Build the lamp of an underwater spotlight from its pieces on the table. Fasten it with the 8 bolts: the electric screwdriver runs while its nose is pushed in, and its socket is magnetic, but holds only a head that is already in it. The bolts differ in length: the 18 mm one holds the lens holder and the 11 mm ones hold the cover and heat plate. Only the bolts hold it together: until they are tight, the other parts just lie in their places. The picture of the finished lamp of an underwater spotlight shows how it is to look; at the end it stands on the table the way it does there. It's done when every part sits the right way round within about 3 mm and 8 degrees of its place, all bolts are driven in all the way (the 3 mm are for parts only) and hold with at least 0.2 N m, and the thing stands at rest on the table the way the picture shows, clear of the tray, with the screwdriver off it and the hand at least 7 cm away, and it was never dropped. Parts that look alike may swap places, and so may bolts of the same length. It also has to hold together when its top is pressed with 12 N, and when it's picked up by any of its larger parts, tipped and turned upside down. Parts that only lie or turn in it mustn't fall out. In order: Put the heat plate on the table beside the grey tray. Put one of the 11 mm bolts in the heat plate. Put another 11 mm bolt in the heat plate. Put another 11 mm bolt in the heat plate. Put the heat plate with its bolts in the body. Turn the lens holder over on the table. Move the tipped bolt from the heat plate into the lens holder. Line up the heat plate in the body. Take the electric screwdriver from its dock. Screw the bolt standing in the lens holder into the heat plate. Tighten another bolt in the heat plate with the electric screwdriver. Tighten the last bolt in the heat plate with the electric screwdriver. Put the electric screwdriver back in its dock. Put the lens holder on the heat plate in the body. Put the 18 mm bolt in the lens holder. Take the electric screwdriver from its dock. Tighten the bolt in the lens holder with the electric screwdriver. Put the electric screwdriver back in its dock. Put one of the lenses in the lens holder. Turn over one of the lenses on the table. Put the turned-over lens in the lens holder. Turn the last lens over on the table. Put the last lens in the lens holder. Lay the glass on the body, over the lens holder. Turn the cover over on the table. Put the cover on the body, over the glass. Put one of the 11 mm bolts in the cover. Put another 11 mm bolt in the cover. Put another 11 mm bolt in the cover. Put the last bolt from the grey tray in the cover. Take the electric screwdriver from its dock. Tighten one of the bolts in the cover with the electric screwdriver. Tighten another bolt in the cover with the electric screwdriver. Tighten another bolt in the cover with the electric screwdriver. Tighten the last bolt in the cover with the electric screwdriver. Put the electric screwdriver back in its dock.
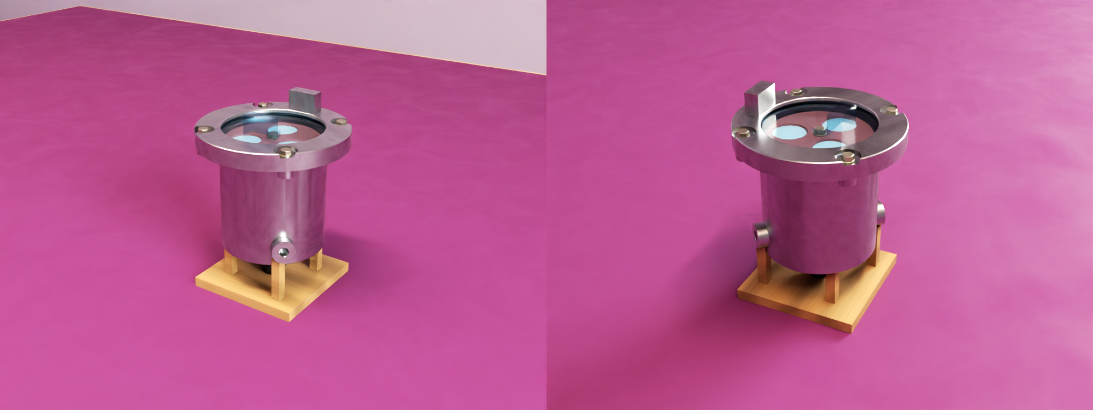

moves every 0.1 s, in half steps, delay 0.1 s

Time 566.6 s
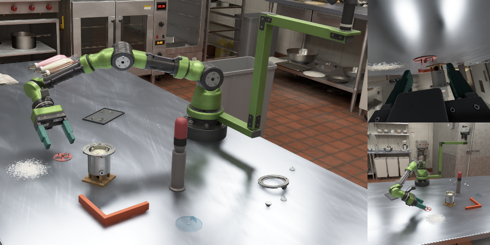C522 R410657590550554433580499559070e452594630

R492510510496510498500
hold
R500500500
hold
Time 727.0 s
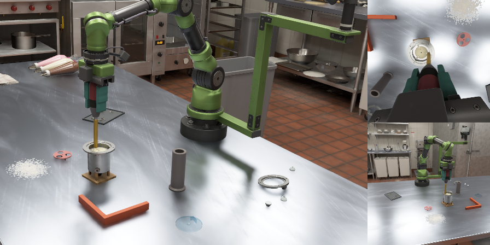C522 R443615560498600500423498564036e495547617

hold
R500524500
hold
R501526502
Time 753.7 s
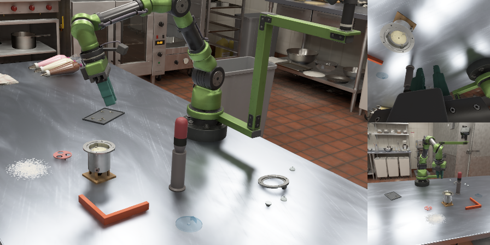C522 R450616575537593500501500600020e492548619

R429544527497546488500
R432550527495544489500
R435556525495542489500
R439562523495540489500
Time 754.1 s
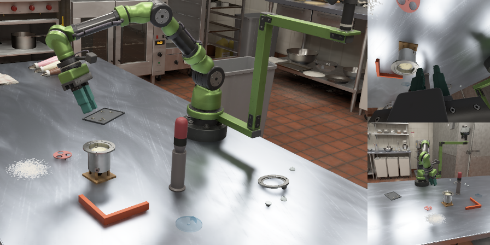C522 R434626581543589484535499594020e479556619

R439566523494538490500
R439566523492538491500
R439564520492538491500
R443558518493534493500
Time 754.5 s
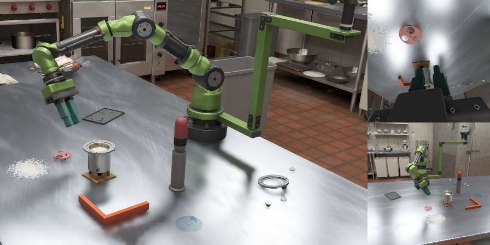C522 R420640586544584467561499579020e467567622

R447554517492530495500
R461544513493524497500
R475530509496516498500
R486514504497508499500
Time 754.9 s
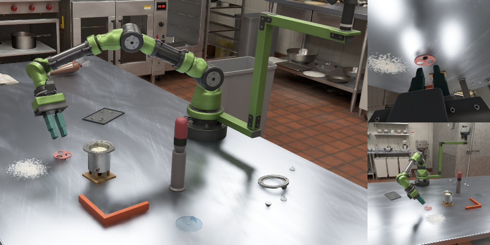C522 R409652590539579453578499563020e459578626

R495506503500504500500
hold
hold
hold
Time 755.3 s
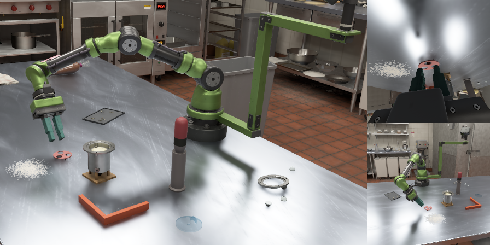C522 R408654591537579451580499560020e458580627

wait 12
R505502492
R511504481500500500494
R523508466
R530514454
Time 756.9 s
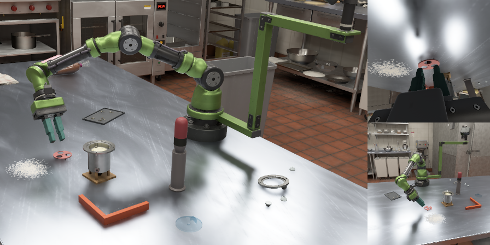C522 R409654588537579451580499560020e459578625

R530518454500498500504
R526518462
R518520476
R508520490
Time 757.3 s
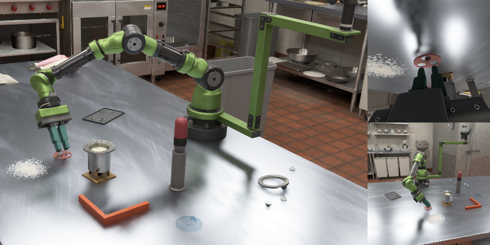C522 R415658580538579452580499561014e461577621

R503516498
R502508499
R500504500
hold
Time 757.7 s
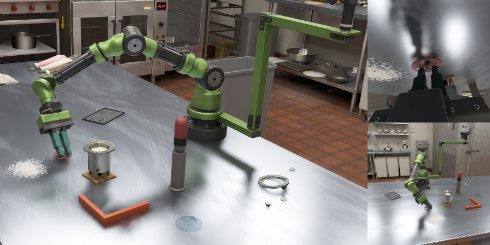C522 R416661578538579451580499561014e461578620

hold
hold
hold
R500502500500500500496
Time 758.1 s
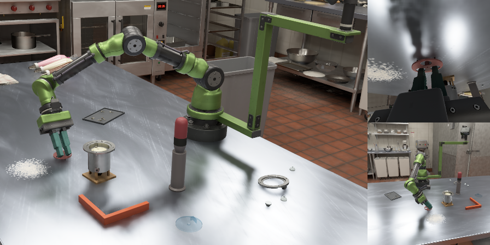C522 R416661578538579451580499561014e461578620

hold
hold
hold
R502502499501500502497
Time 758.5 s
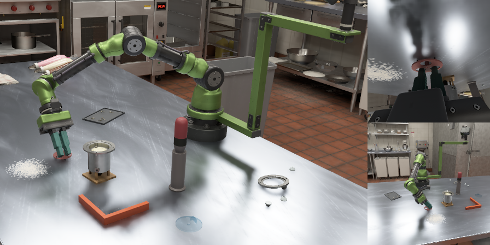C522 R416661578538579451580499561012e461578620

hold
R502502499500500500497
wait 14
R502498499
R500492500
R503478498500504500500
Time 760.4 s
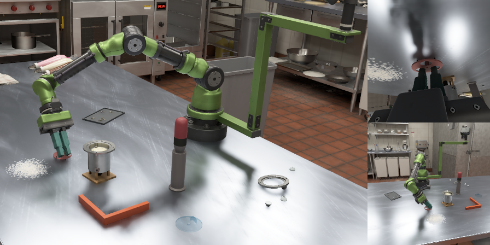C522 R416661578537579452580500560011e462578620

R509460499500508500500
R524444497500518500500
R538432492500532500500
R551430486500544500500
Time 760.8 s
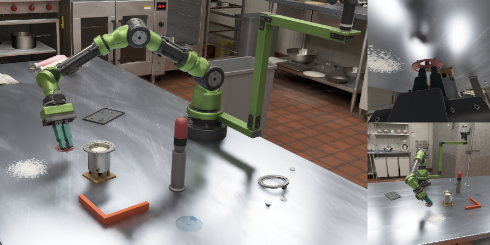C522 R420651578531579448586500551011e471564620

R562434482500552500500e604406500
R566442481500558500500
R570454483501562497500
R572466487501564497500
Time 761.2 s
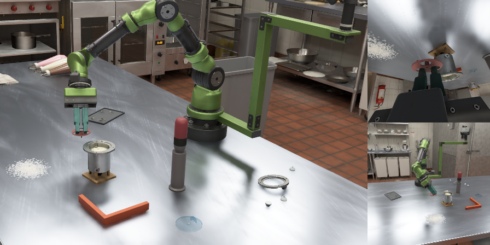C522 R432638574510579440598501518011e488549621

R574474486500564500500
R568486487500558500500
R558498491502554499500
R546504494502542499500
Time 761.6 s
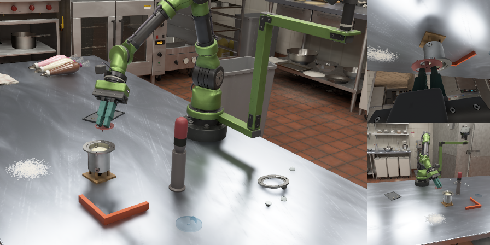C522 R447632571482578441596500471011e511537631

R531504497500528500500
R516502499500514500500
hold
hold
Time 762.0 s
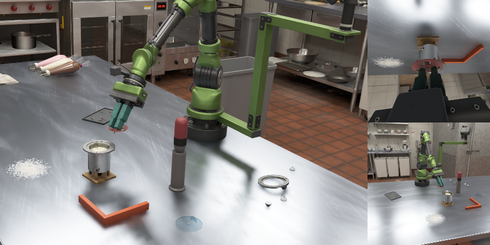C522 R455633570469579447586500449011e517535637

hold
hold
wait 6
R500500500500502500500
hold
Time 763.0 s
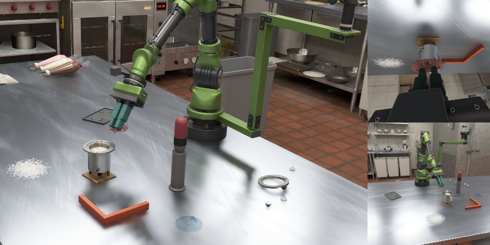C522 R455633570469579447586500449011e517535637

hold
hold
R498500494
R493502485
R485504476
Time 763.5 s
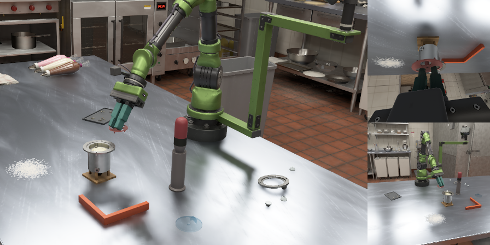C522 R454633569468579447586500449011e517535635

R475506461
R469508451
R468506450
R471506452
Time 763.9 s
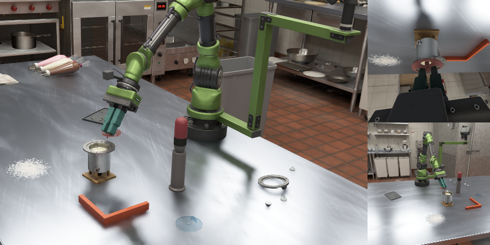C522 R449634560469579447586500449011e513538625

R476508456
R483510466
R490514480
R496516493
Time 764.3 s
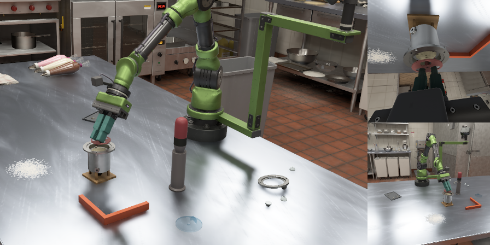C522 R444637552469579447586500449011e510542617

R500516500
R500512500
R498508501
hold
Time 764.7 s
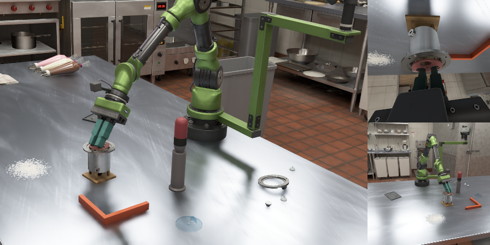C522 R444639551468579447586500449011e509543616

R502502499
hold
R503500501
R502500503
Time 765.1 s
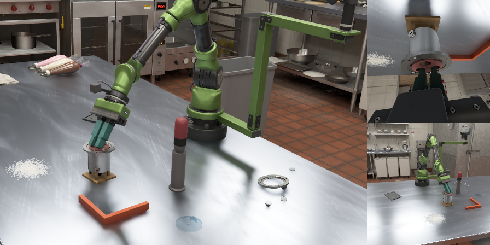C522 R444640551468579447586500449011e508543616

hold
R497500502
hold
R496500500
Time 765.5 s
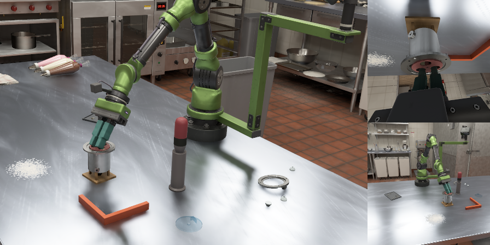C522 R444640551469579447586500449011e508543617

R497500499
hold
R500500500
R501500502500502500500
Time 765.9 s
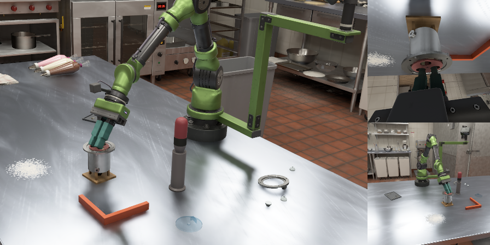C522 R444640551468579447586500449011e508543616

R501502502500504500500
R500502500500506500500
R500502500500506500500
hold
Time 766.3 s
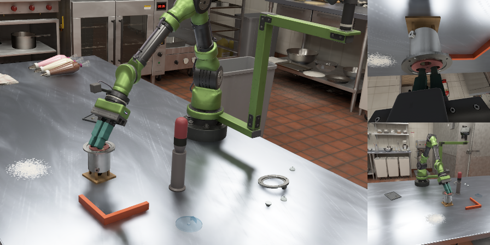C522 R443640552467579448584500446011e509543616

R500500500500498500500
R503500501500494500500
R500500500500492500500
R500500500500490500500
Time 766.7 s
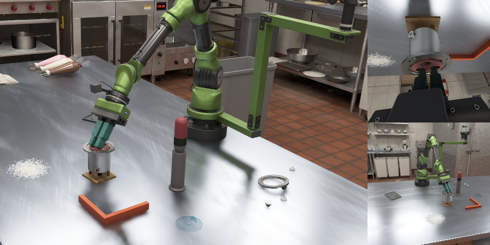C522 R444640551468579447586500448011e508543616

R500500500500490500500
R502500499500492500500
R502500499500492500500
R502502499500494500500
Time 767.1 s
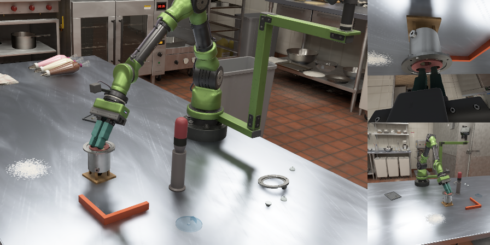C522 R444640551471579445589500454011e507543617

hold
hold
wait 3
R500502500502498499503
hold
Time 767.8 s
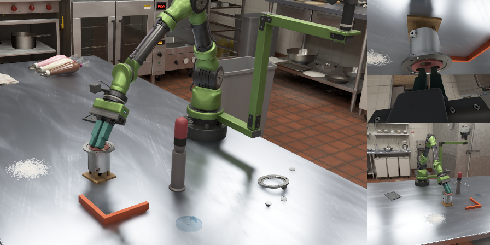C522 R444640551472579445589500455011e507543617

R500500500500500500500
R500496500
R502490503500502500500
R505484508
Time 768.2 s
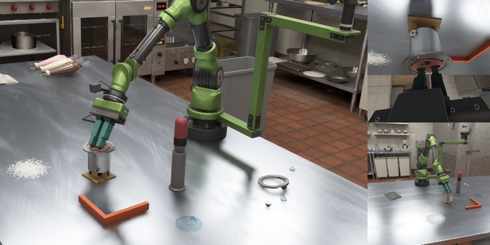C522 R444640552473579445590500456014e507543617

R513482520500504500500
R519480533500506500500
R523480540500506500500
R525482543500508500500
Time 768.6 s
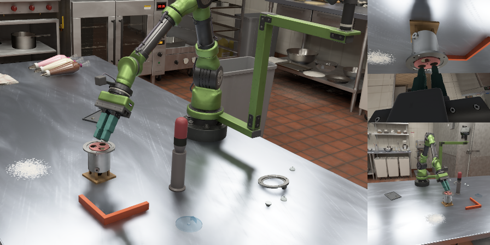C522 R447635557471579446588500453014e511540622

R522488538
R515494526500504500500
R507498515
R503500505
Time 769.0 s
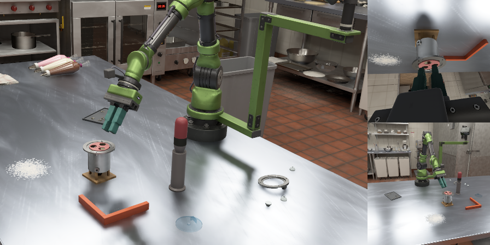C522 R451633564468578447586500449014e515536631

hold
R500500500
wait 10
R499500498
R495502492
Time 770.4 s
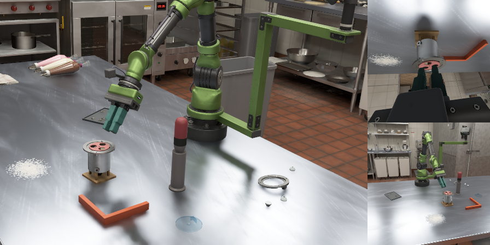C522 R452633564468579447586500449014e515536631

R490504480500496500500
R482506469500494500500
R476508459500492500500
R475510457500492500500
